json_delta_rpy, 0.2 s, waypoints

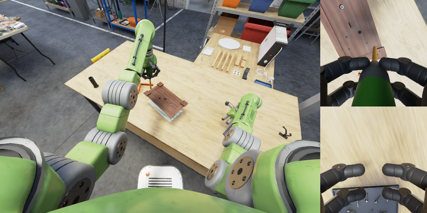R 488 -498 60, 8 0 -100, 63 -78 5, 21, tips 19 -18 130, 18 19 130, -18 19 130, -18 -19 130. L 643 68 329, 0 -1 -100, -38 92 -1, 10, tips 19 14 129, 18 -13 130, -18 -10 130, -18 12 130. Base. Camera 106 -1 813, 54 1 -84, 1 -100 0

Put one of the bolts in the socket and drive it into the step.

{"right": {"position": {"x": -17.5, "y": -29.4, "z": -12.4}, "rotation": {"roll": 1.6, "pitch": -0.6, "yaw": -19.7}, "grip": 0.00, "thumb": {"thumb_x": 0.0, "thumb_y": 11.8, "thumb_z": -6.6}, "index": {"index_x": 0.0, "index_y": -17.4, "index_z": -9.7}, "middle": {"middle_x": 0.0, "middle_y": -17.9, "middle_z": -9.7}, "ring": {"ring_x": 0.0, "ring_y": 17.5, "ring_z": -9.7}}, "left": {"position": {"x": -10.9, "y": -46.8, "z": 4.3}, "rotation": {"roll": -0.4, "pitch": -0.2, "yaw": -3.6}, "grip": 0.00, "thumb": {"thumb_x": -0.3, "thumb_y": -13.5, "thumb_z": -9.8}, "index": {"index_x": 0.0, "index_y": 24.1, "index_z": -17.9}, "middle": {"middle_x": 0.0, "middle_y": 22.4, "middle_z": -17.6}, "ring": {"ring_x": 0.0, "ring_y": -23.8, "ring_z": -17.3}}, "base": {"forward": 0.1, "left": -0.1, "turn_left": 0.0}}
